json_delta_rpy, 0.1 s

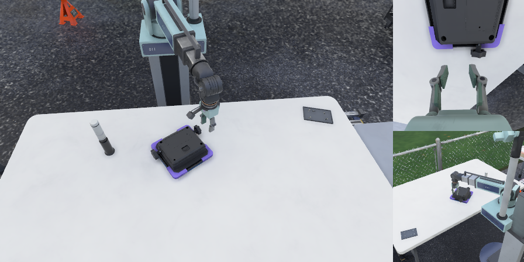R 604 177 134, 2 -2 -100, -85 -53 0, 47. Base. Camera 1258 71 949, -61 5 -79, 9 100 0

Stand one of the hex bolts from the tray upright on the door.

{"arm": {"position": {"x": -3.9, "y": 23.3, "z": 0.2}, "rotation": {"roll": 0.2, "pitch": -0.2, "yaw": 0.1}, "grip": 0.46}}
